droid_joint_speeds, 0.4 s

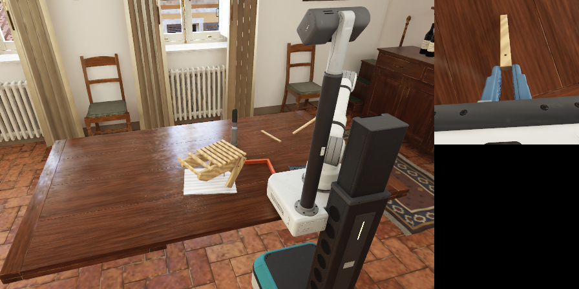R joints 40 59 60 29 79 -128, 628 -333 109, 11 52 -85, 98 -21 0, 15. Torso joints 455. Base. Camera -794 689 874, 84 -22 -50, -25 -97 0

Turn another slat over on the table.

[-0.10, -0.03, 0.21, -0.57, -0.60, 0.22, 0.90, 0.000, 0.000, 0.000, 0.000]
